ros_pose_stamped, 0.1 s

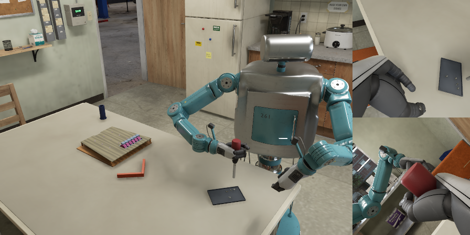R 374 -88 218, -45 89 -1, 89 45 -5, 0, tips 35 65 102, 21 39 66, 6 39 65. L 510 35 178, -66 -34 -68, -74 44 50, 14, tips 15 -26 124, 15 -68 125, 7 -44 74. Base. Camera 1512 -10 899, -85 -30 -43, -32 95 -3
right_pose: {position: {x: 0.3739, y: -0.0882, z: 0.2180}, orientation: {x: -0.389, y: -0.596, z: -0.352, w: 0.608}}
right_gripper: {position: 0.0000}
right_thumb: {thumb_x: 0.0350, thumb_y: 0.0646, thumb_z: 0.1025}
right_index: {index_x: 0.0207, index_y: 0.0390, index_z: 0.0661}
right_middle: {middle_x: 0.0057, middle_y: 0.0388, middle_z: 0.0651}
left_pose: {position: {x: 0.5104, y: 0.0347, z: 0.1784}, orientation: {x: 0.527, y: -0.749, z: -0.056, w: 0.399}}
left_gripper: {position: 0.0144}
left_thumb: {thumb_x: 0.0150, thumb_y: -0.0262, thumb_z: 0.1243}
left_index: {index_x: 0.0151, index_y: -0.0677, index_z: 0.1249}
left_middle: {middle_x: 0.0065, middle_y: -0.0436, middle_z: 0.0740}
base: {forward: 0.0000, left: 0.0000, turn_left: 0.000}

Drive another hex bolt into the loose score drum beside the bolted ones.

right_pose: {position: {x: 0.3903, y: -0.0841, z: 0.2108}, orientation: {x: -0.439, y: -0.562, z: -0.400, w: 0.576}}
right_thumb: {thumb_x: 0.0343, thumb_y: 0.0661, thumb_z: 0.1017}
right_index: {index_x: 0.0221, index_y: 0.0479, index_z: 0.0580}
right_middle: {middle_x: 0.0060, middle_y: 0.0468, middle_z: 0.0571}
left_pose: {position: {x: 0.5103, y: 0.0348, z: 0.1785}, orientation: {x: 0.527, y: -0.749, z: -0.056, w: 0.399}}
left_gripper: {position: 0.0142}
left_thumb: {thumb_x: 0.0152, thumb_y: -0.0267, thumb_z: 0.1243}
left_index: {index_x: 0.0151, index_y: -0.0676, index_z: 0.1249}
left_middle: {middle_x: 0.0065, middle_y: -0.0436, middle_z: 0.0741}
base: {forward: 0.0000, left: -0.0001, turn_left: 0.000}
